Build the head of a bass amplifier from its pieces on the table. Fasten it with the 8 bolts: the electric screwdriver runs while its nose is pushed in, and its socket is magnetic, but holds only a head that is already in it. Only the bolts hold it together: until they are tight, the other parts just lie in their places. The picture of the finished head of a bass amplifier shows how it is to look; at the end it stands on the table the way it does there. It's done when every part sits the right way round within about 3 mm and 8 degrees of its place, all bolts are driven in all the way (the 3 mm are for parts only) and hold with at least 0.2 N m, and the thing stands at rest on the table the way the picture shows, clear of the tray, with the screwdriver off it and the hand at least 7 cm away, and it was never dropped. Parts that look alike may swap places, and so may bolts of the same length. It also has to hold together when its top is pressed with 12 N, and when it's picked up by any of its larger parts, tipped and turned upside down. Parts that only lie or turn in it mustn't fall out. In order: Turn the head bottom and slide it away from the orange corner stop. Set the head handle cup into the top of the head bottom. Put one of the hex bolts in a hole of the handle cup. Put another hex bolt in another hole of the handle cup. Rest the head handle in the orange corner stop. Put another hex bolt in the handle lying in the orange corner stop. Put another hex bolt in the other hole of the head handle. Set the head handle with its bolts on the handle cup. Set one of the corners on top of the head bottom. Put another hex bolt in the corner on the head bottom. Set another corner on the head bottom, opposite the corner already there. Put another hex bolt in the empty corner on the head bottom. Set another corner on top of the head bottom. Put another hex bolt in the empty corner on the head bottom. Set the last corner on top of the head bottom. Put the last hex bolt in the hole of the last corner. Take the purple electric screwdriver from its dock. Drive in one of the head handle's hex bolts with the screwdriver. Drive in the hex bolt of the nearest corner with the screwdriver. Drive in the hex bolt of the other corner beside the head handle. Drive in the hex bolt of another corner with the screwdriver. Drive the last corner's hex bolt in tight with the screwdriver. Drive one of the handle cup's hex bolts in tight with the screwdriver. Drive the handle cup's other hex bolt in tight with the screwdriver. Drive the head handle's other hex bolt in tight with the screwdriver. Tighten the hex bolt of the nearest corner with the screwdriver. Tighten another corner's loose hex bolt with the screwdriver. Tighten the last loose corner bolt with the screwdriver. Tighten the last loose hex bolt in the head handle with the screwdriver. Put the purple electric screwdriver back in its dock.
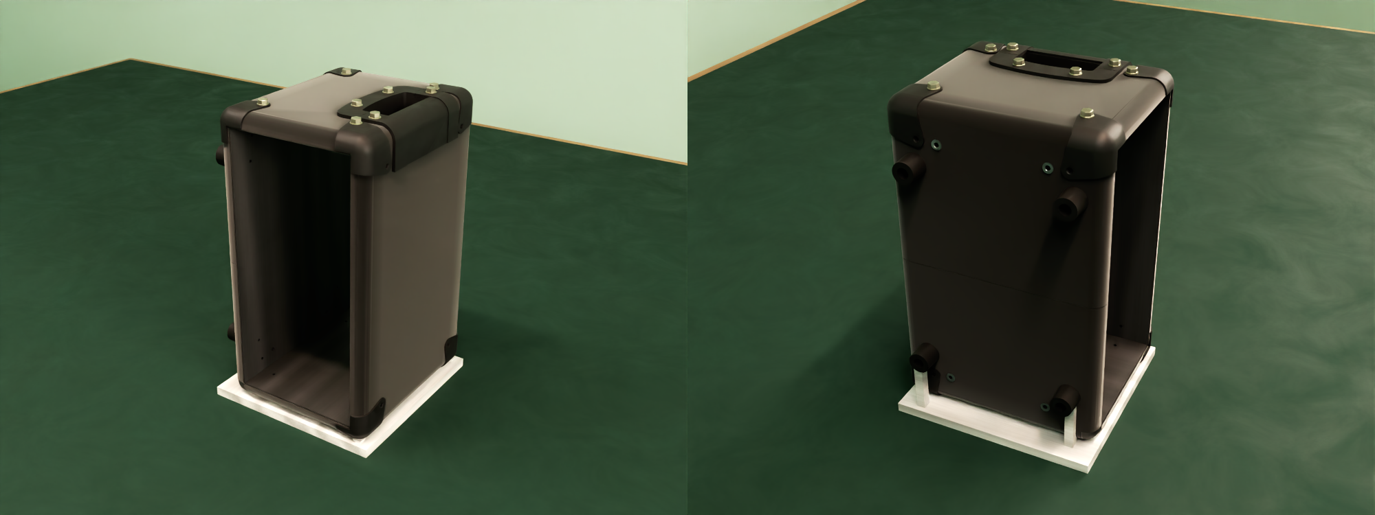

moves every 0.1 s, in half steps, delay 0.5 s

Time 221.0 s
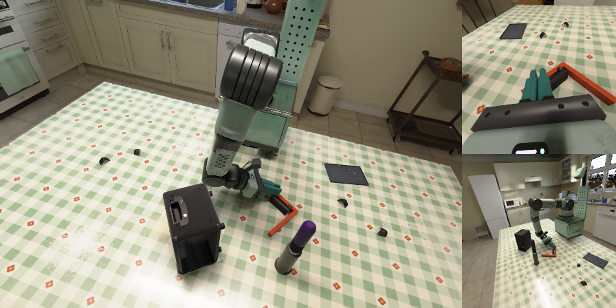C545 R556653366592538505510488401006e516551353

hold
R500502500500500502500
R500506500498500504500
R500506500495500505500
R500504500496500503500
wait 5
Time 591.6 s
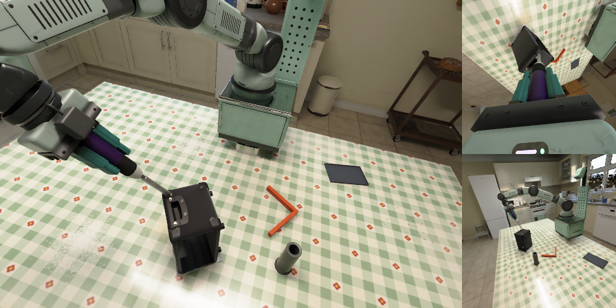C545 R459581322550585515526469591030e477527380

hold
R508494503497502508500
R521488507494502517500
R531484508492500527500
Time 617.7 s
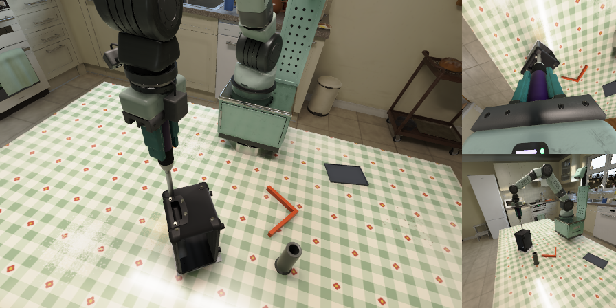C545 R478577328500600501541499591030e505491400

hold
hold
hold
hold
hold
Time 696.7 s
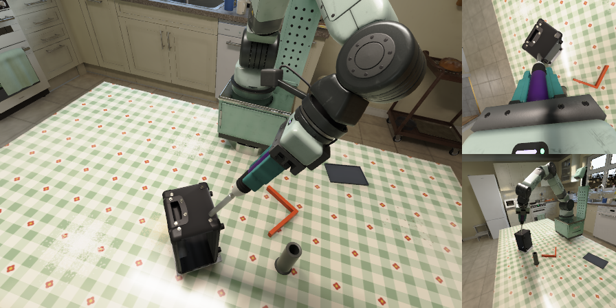C545 R518576315454589500536519591030e527495387

R477496553491498489500
R488498529495500493500
hold
hold
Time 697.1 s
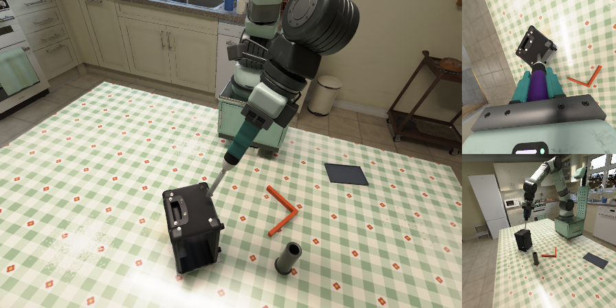C545 R511574331466593488537525590030e523484407

R500498500
hold
hold
hold
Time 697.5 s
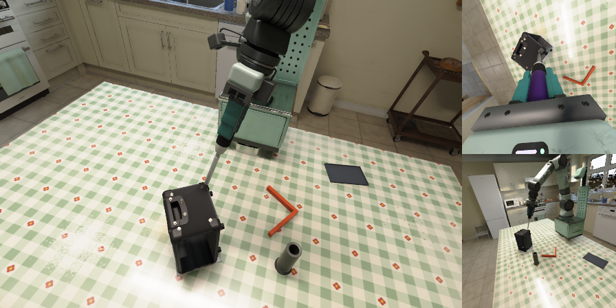C545 R507574340474595482538527589030e525479422

hold
hold
hold
hold
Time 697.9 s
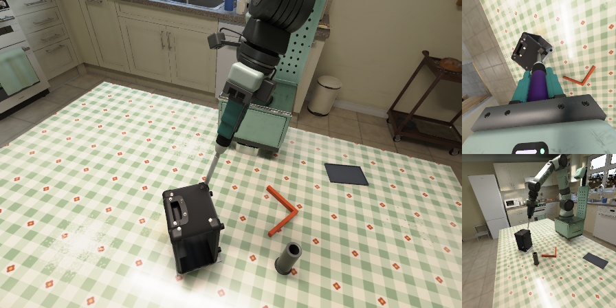C545 R507574340474595482538527589030e525479423

hold
hold
hold
hold
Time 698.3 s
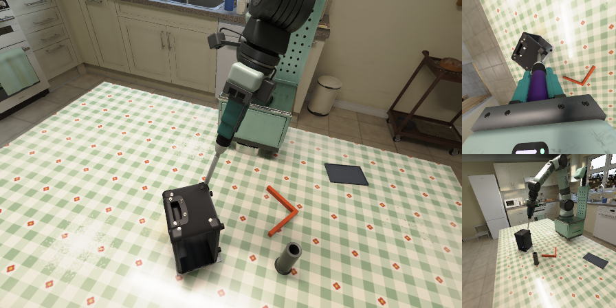C545 R507574340474595482538527589030e525479423

hold
hold
hold
hold
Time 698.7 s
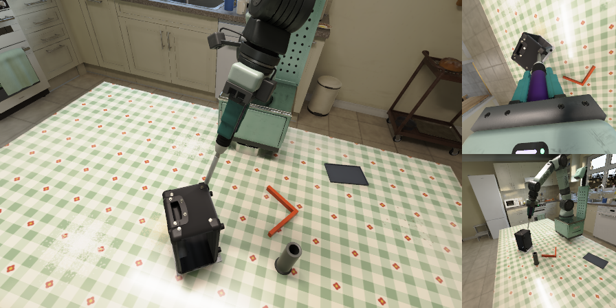C545 R507574340474595482538527589030e525479423

hold
hold
hold
hold
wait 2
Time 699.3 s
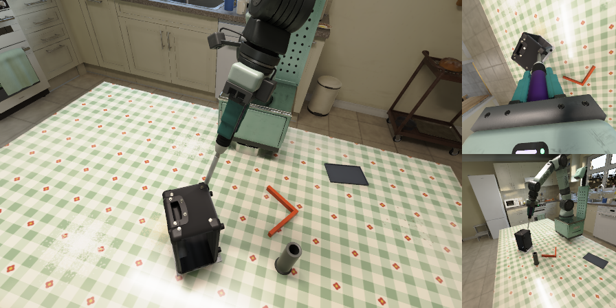C545 R507574340474595482538527589030e525479423

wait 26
R506502501499500504500
R516506504499500510500
R526512505497500520500
R532514504495502526500
R534518502492502527500
R532518502493502525500
R524514503495500520500
R516508504498500514500
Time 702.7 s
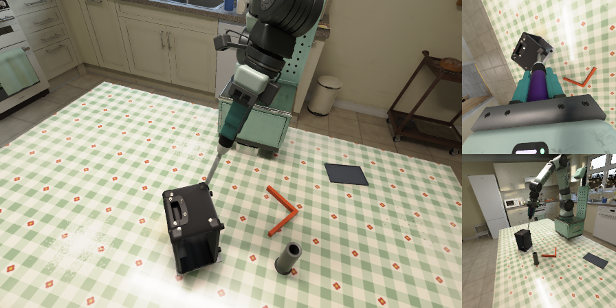C545 R509575341469593482536530588030e526479422

R510504503
hold
hold
hold
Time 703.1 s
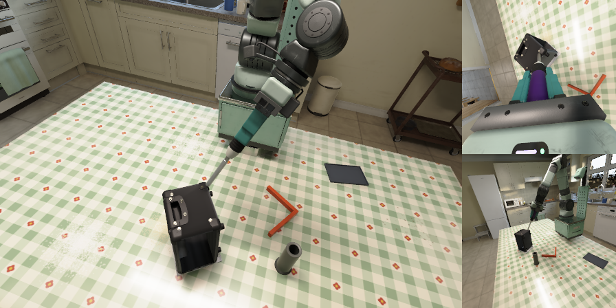C545 R516579341451585478531540586030e529480418

hold
hold
hold
hold
hold
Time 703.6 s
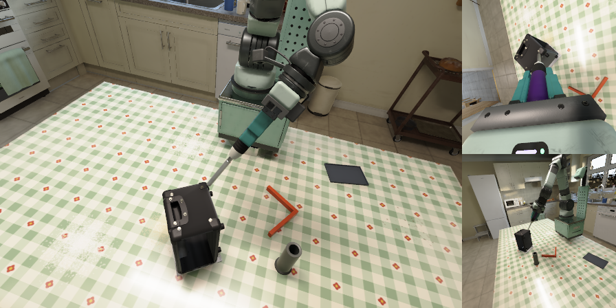C545 R517580342448582477529542586030e530480416

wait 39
R494502499
R484508502
R479512503
R486508502
hold
R500498500
hold
hold
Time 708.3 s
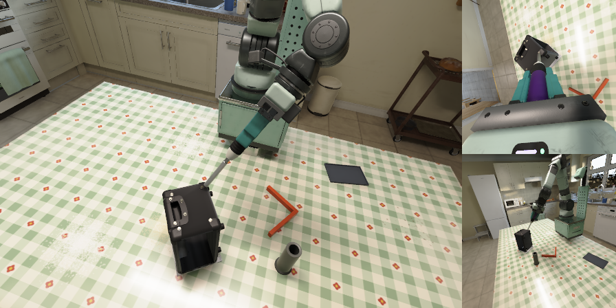C545 R515581342448582477529542586030e529480416

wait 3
R500500500
R500500500502498500500
R500500500508488503500
R500498502513478508500
R500500502515474508500
R500500500517474508500
R502500498517474508500
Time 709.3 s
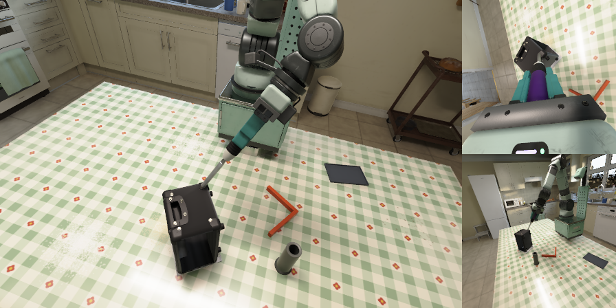C545 R514582342448582477529542586030e529481416

R500498498517474506500
R500500500517474506500
R498500502515474508500
R498500502509484505500
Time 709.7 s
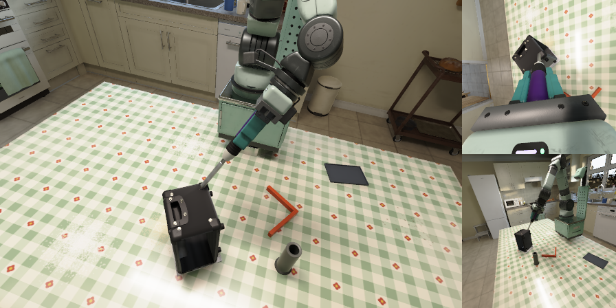C545 R514582342448582477515535592030e529481416

hold
hold
hold
hold
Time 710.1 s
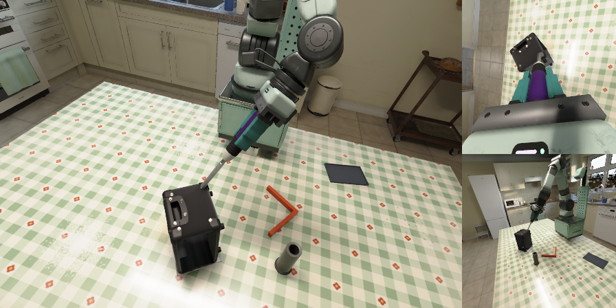C545 R514582342448582478495523597030e528481415

hold
R502500500494510497500
R502500500487520494500
R500500500483526492500
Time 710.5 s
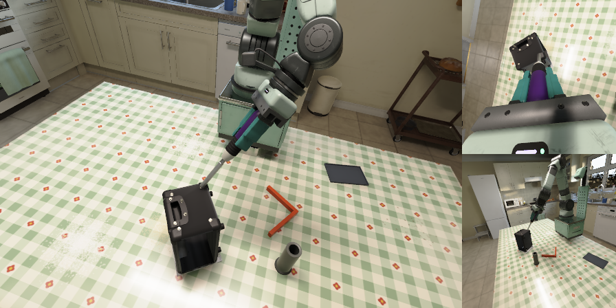C545 R514582342447582478488519597030e528481415

R500502498483526492500
R500500498483526492500
R501500496483526492500
R500498498483526492500
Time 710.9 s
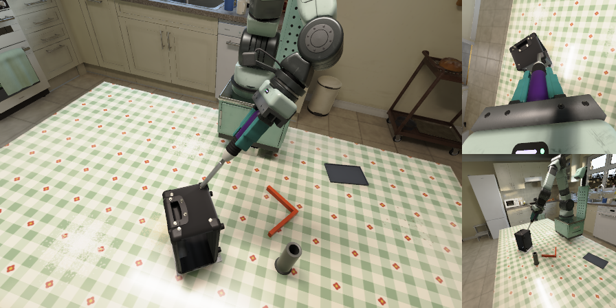C545 R514582342447582478493522597030e528481415

R500498498483524492500
R498500500487516494500
hold
hold
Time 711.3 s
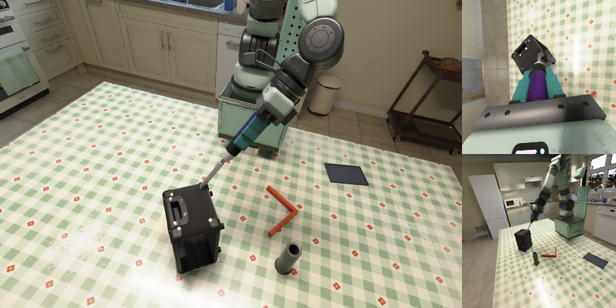C545 R514582342447582478513534593030e529481415

hold
Re510500501
R498498498500500498500
R489492495503500490500
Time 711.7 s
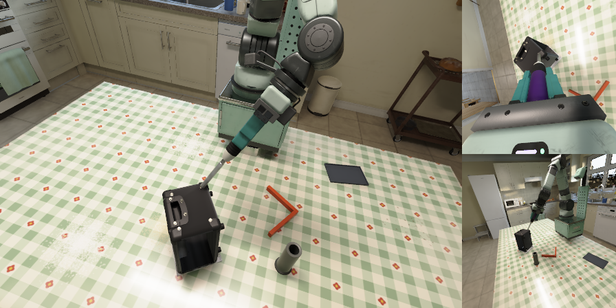C545 R514582342448582478529542586030e529481415

R475484491509500479500
R466480485512500471500
R464482483512500469500
R462486483512498469500
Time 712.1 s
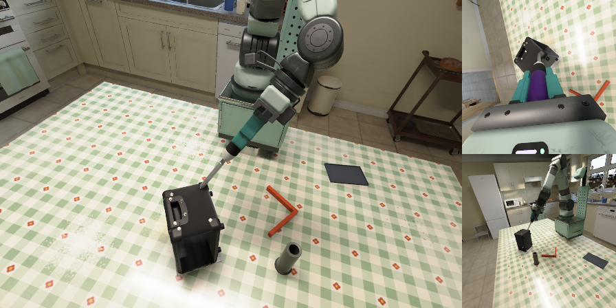C545 R514582342448582478529542586030e530481415

R464490483512498471500
R462492483512500469500
R462496481510500471500
R462498481510500471500
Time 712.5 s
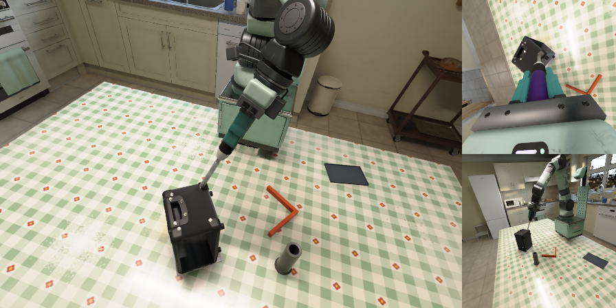C545 R508579340462591484536530589030e527480417

R462500481510500473500
R474502487504500482500
R487502492501500494500
R495502495
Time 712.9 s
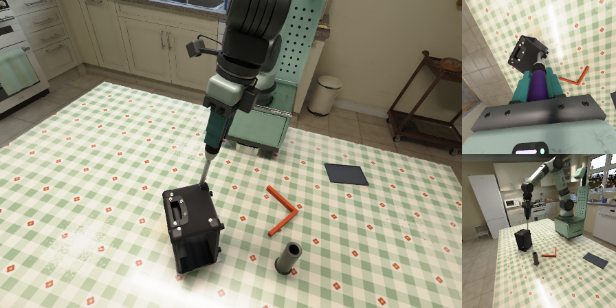C545 R500576337484599494540512591030e520482414

hold
R496500498
hold
hold
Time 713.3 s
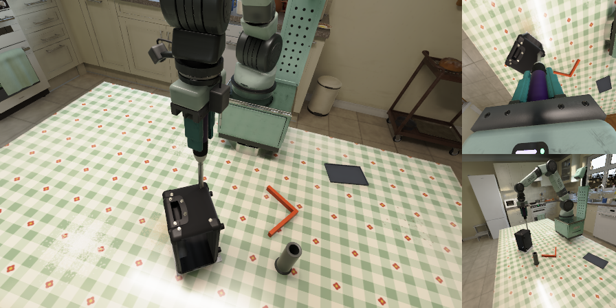C545 R494576334501600502541498591030e511486407

hold
R500504500498500504500
hold
hold
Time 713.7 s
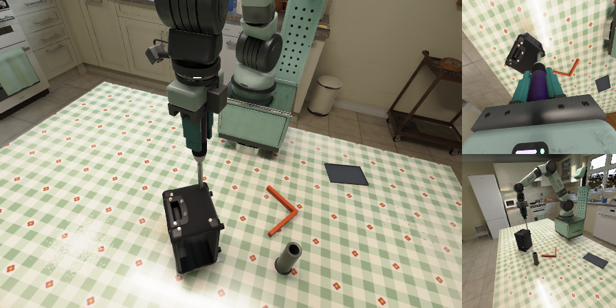C545 R494575333502600502541497591030e510486406

R498502498
R500494498
R504486499498500504500
R510480497498500504500
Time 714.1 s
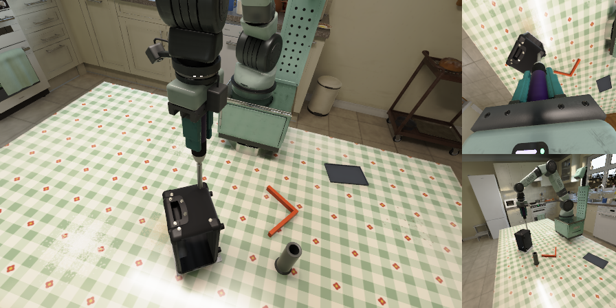C545 R494575333502600501541499591030e510486407

R513482496499500504500
R508490497500500502500
R504494501
hold
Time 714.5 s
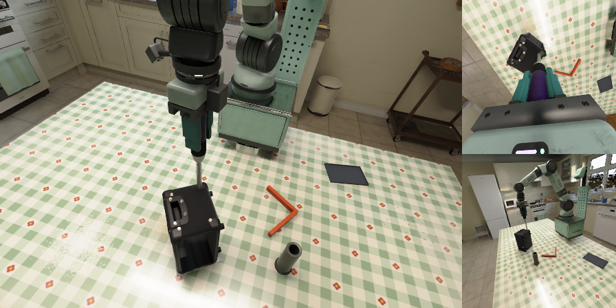C545 R494575333501600500541500591030e511486407

hold
hold
hold
hold
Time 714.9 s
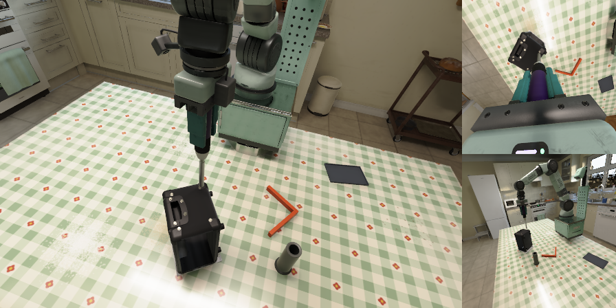C545 R496572332499600499541501591030e513485408

hold
hold
hold
hold
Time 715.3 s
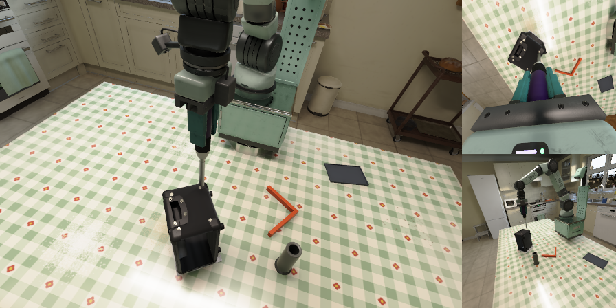C545 R496572333499600499541501591030e513485408

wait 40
R500504500
R496512503
R493518507
R495512507
R498504504
hold
hold
hold
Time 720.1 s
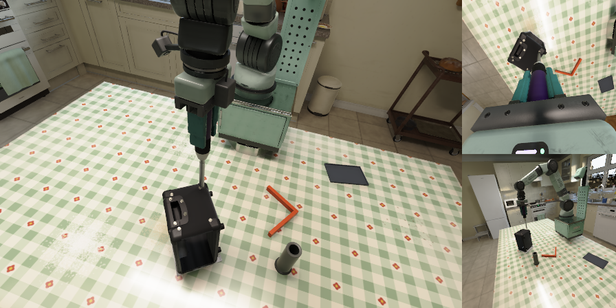C545 R495573333499600499541501591030e512485408

hold
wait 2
R500500500
hold
R498502500
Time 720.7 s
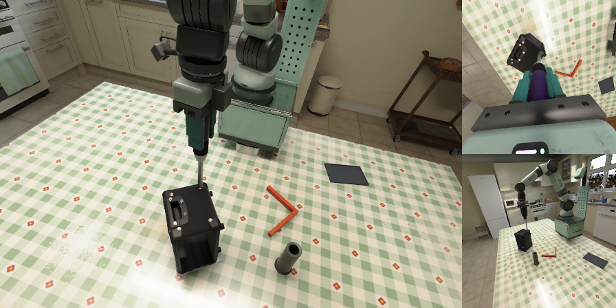C545 R495575334499600499541501591030e512485408

R496500498502500498500
R496500498502500496500
hold
hold
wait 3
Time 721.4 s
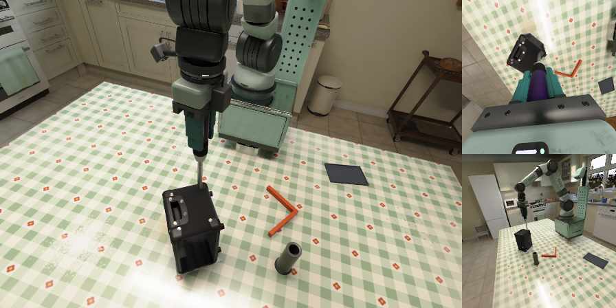C545 R494575334499600500541500591030e512486407

hold
hold
R500502502
R500506502
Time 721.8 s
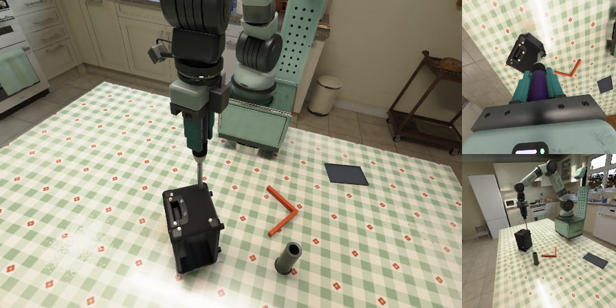C545 R494575333500600500541500591030e511486407

R500510500
R500510500
hold
R500506500
R500508500
hold
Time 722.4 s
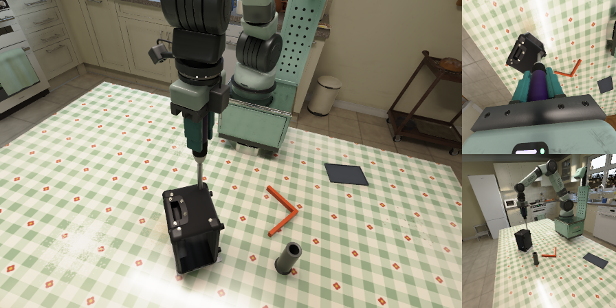C545 R494576333500600500541500591030e511486407

hold
R500508502
hold
hold
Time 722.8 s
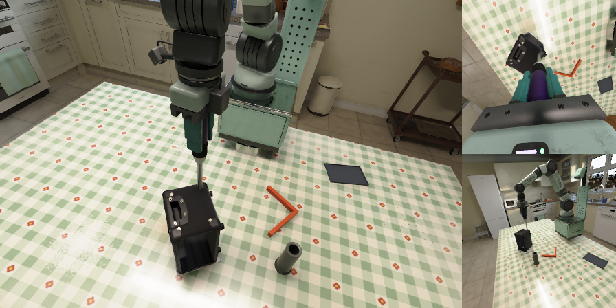C545 R494576333500600500541500591030e511486407

hold
hold
hold
hold
